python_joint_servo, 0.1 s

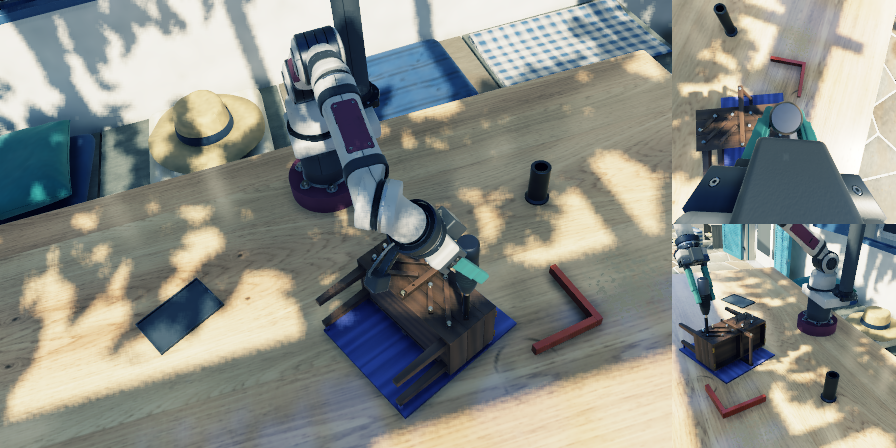R joints -1 46 55 -3 106 -141, 487 130 248, -12 51 -85, 97 24 0, 32. Camera 971 -83 947, -67 5 -74, 24 96 -14
arm.servo_j([-0.010, 0.796, 0.966, -0.044, 1.842, -2.453])
arm.gripper.move(0.032)

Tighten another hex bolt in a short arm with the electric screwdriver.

arm.servo_j([-0.011, 0.800, 0.970, -0.042, 1.834, -2.453])
arm.gripper.move(0.000)
